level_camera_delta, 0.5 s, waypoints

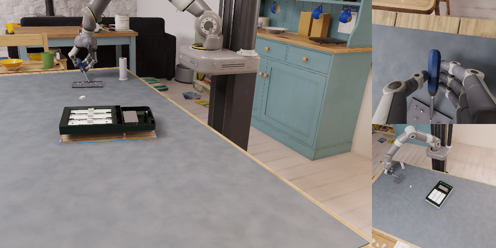R -538 417 1826, -30 93 21, 81 14 56, 21, tips 0 -24 175, 30 20 178, 0 20 178, -30 20 178. Base. Camera 490, 2 37 93, 100 -5 0

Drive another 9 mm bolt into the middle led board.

R509500498500506500485t500518493i500489496m500489496r500488496 B500500499
